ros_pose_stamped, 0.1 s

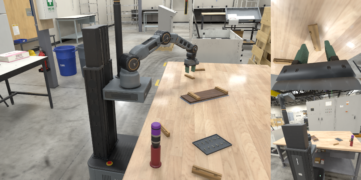R 465 442 60, 0 0 -100, -77 -64 0, 50. Base. Camera 449 -1355 616, -23 89 -38, 97 24 -3
pose: {position: {x: 0.4651, y: 0.4419, z: 0.0602}, orientation: {x: 0.906, y: -0.424, z: -0.001, w: 0.001}}
gripper: {position: 0.0504}
base: {forward: 0.0000, left: 0.0000, turn_left: 0.000}

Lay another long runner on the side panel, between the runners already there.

pose: {position: {x: 0.4631, y: 0.4443, z: 0.0600}, orientation: {x: 0.906, y: -0.424, z: -0.002, w: 0.000}}
base: {forward: 0.0002, left: 0.0000, turn_left: 0.000}
